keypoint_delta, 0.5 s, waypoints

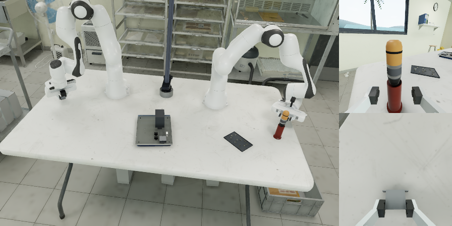R -703 1030 1534, -12 97 20, 83 -1 55, 32. L 734 955 1266, -58 -5 -81, -81 0 58, 54. Camera 1075, 2 60 80, 100 -4 0

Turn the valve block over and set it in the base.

R470500547557502417550503412 L500500500
